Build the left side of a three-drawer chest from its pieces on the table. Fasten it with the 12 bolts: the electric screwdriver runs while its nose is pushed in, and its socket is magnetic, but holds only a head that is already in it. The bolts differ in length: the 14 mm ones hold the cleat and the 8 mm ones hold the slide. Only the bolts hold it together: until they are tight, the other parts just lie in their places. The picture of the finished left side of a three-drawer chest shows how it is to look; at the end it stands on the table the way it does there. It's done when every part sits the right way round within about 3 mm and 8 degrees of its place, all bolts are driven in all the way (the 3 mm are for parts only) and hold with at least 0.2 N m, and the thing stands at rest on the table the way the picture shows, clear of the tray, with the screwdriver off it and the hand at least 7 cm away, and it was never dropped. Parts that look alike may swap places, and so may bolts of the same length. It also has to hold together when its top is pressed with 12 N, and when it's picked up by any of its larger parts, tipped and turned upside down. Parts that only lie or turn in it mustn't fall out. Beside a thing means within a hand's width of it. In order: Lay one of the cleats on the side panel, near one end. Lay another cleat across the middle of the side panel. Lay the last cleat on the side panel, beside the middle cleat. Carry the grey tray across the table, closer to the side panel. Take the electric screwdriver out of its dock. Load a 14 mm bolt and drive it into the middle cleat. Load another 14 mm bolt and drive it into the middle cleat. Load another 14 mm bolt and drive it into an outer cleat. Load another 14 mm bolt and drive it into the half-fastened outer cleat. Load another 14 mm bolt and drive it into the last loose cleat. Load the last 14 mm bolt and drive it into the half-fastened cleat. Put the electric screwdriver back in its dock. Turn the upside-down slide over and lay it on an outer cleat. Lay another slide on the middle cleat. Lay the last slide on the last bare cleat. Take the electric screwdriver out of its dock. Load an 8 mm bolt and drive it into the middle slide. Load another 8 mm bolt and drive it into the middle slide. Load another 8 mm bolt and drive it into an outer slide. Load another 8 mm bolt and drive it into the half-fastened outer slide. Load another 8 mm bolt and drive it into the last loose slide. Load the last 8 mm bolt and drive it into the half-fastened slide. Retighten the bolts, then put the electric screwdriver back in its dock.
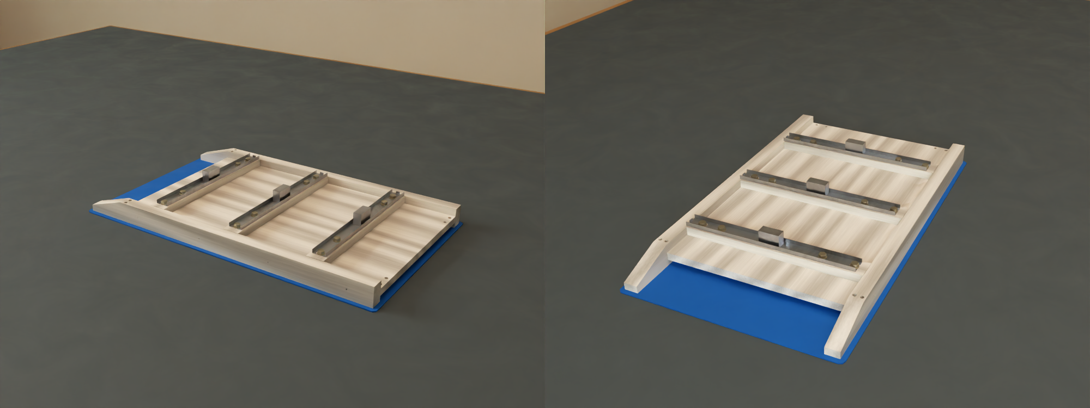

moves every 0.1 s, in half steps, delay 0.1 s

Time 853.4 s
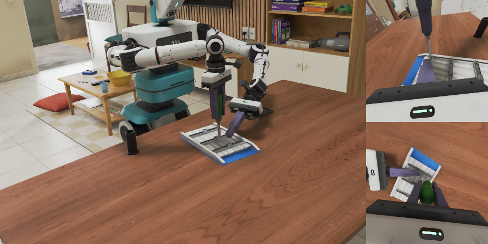C524 R526648590499600499442499419034e450590599 L533671597448548429420501560000e583622716

R497510500 L497510495
hold
R502500501
R502498501
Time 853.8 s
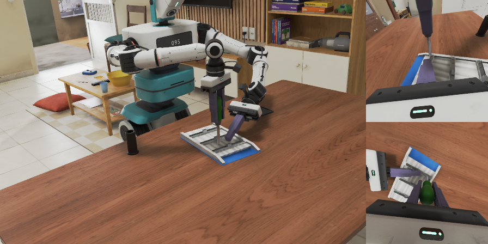C524 R526650589499600499441498419034e449590599 L533673596448548429420501560000e581624715

hold
hold
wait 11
L498504499
L498510496
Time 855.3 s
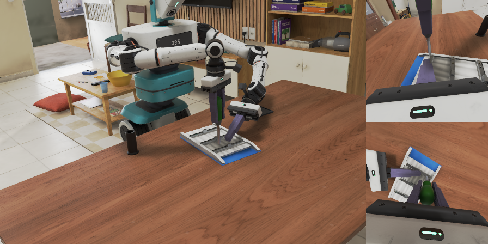C524 R526650590499600499441498419034e450590599 L533673596448548429420501560000e581624715

L498514496
L498510499
L500506500
L502506501
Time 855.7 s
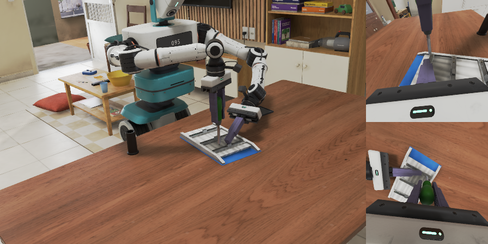C524 R526650590499600499441498419034e450590599 L532675595448547429420501560000e580625714

hold
L500508503
hold
hold
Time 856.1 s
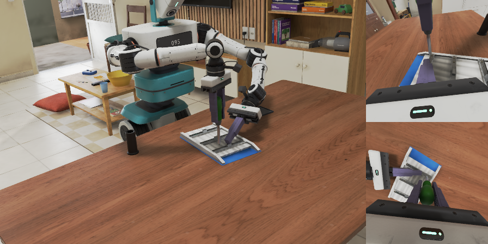C524 R526650590499600499441498419034e450590599 L532675595448547429420501560000e580626714

hold
hold
hold
hold
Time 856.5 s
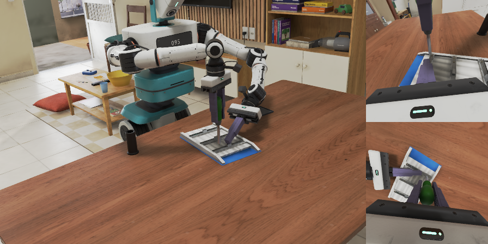C524 R526650590499600499441498419034e450590599 L532675595448547429420501560000e580626714

hold
hold
hold
hold
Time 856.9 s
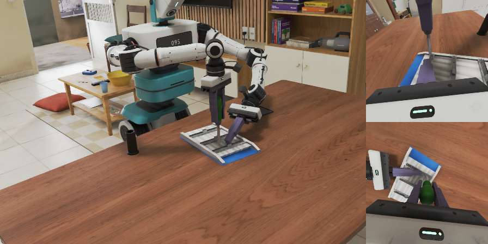C524 R526650590499600499441498419034e450590599 L532675595448547429420501560000e580626714

hold
R500502500
R501510498
R501514498
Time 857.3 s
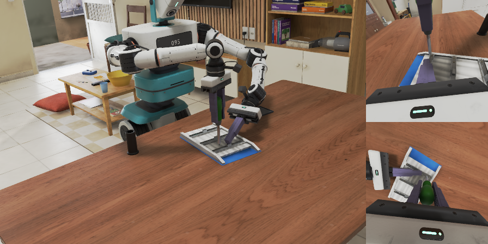C524 R526651590499600499441498419034e450591599 L532675595448547429420501560000e580626714

R501516498
R501514498
R500510500
R500506500
